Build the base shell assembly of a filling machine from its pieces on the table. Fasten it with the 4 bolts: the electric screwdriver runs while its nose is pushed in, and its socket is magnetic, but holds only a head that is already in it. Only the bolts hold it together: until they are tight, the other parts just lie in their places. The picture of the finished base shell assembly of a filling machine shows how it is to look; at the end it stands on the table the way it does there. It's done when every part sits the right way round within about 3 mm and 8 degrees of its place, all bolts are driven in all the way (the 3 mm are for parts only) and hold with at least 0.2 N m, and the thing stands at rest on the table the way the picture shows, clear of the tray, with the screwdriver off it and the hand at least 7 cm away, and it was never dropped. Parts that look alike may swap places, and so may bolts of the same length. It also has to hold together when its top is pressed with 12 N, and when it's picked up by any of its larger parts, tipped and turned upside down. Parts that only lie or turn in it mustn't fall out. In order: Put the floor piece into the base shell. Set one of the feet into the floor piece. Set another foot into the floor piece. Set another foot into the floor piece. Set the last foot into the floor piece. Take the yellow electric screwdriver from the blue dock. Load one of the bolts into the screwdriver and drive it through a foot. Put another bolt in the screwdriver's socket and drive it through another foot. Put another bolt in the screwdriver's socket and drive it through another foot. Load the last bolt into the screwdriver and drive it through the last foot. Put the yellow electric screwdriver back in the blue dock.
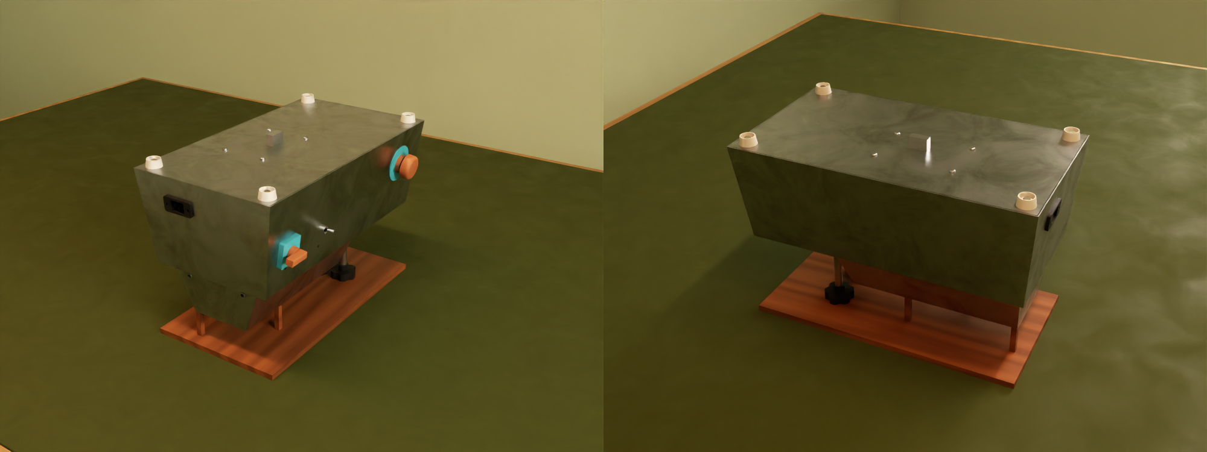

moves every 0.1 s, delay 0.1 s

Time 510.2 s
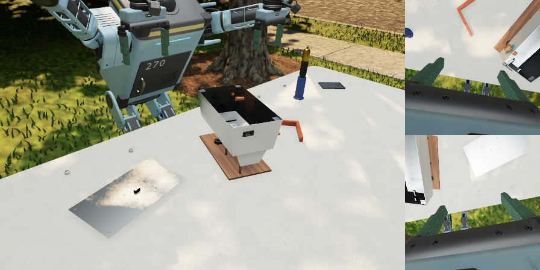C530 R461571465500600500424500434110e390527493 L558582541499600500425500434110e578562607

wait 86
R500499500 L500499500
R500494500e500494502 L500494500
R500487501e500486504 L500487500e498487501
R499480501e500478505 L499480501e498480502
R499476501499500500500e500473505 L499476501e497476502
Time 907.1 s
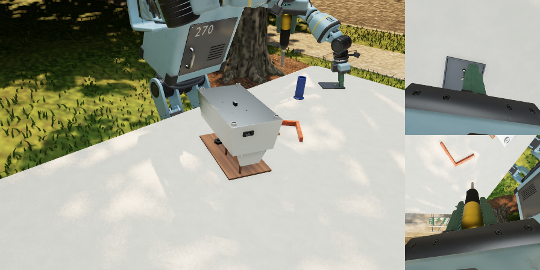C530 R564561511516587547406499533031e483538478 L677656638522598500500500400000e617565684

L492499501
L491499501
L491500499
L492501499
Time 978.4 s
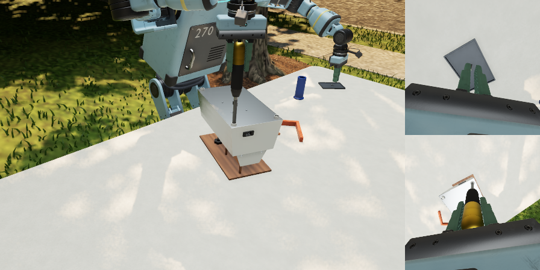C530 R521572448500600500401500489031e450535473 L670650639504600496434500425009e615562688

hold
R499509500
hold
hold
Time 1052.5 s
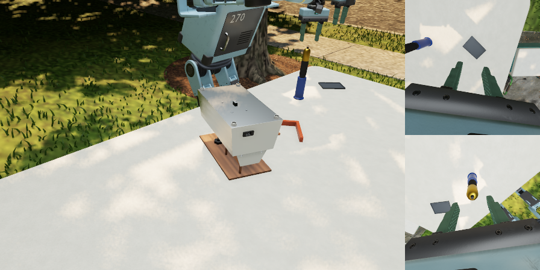C530 R615589603500600501401500490056e548538564 L659581645499600501586501551040e671553716

R500494499
hold
hold
hold
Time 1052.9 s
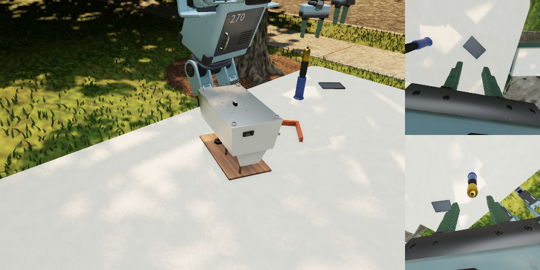C530 R615587603499600501401500490056e548538564 L659581645499600501586501551040e671553716

hold
hold
hold
hold
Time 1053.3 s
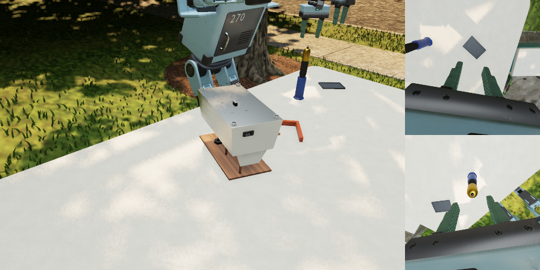C530 R615587603499600501401500490056e548538564 L659581645499600501586501551040e671553716

hold
hold
hold
hold
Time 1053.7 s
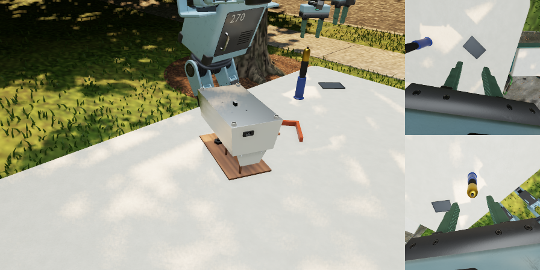C530 R615587603499600501401500490056e548538564 L659581645499600501586501551040e671553716

done
